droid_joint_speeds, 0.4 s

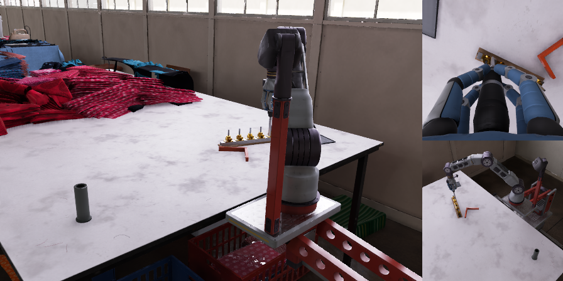R joints 42 39 71 0 69 -139, 804 -450 175, 0 0 -100, -12 99 0, 5, tips 19 -11 146, 18 10 145, -18 10 145, -18 -12 146. Torso joints 297. Base. Camera -368 975 635, 71 -63 -33, -66 -75 2

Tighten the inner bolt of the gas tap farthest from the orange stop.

[0.00, -0.03, 0.01, 0.00, 0.01, 0.00, 1.00, 0.000, 0.000, 0.000, 0.000, 0.000, 0.000, 0.000, 0.000, 0.000, 0.000, 0.000, 0.000, 0.000, 0.000, 0.000, 0.000]
